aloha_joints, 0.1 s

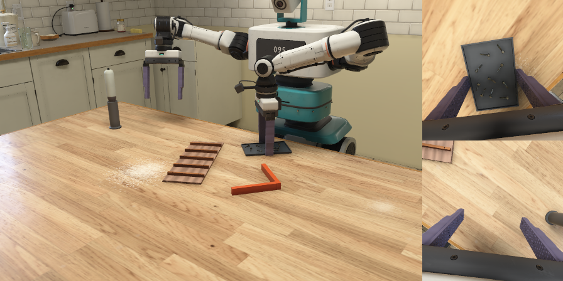R joints 136 73 -121 116 -76 83 13, 424 -328 888, 21 11 -97, 46 -89 0, 117. L joints 112 30 -114 114 -77 72 33, 388 103 775, 0 0 -100, -70 -71 0, 96. Torso joints 205. Base. Camera 1455 799 1275, -71 -62 -35, -65 76 -3
[1.949, 0.521, -1.983, 1.992, -1.341, 1.255, 0.584, 0.75, 2.377, 1.277, -2.114, 2.025, -1.326, 1.456, 0.228, 0.92, 0.205, 0.000, 0.000, 0.000]

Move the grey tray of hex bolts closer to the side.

[1.948, 0.521, -1.983, 1.991, -1.341, 1.255, 0.586, 0.67, 2.377, 1.279, -2.114, 2.025, -1.327, 1.456, 0.228, 0.92, 0.205, 0.000, 0.000, 0.000]
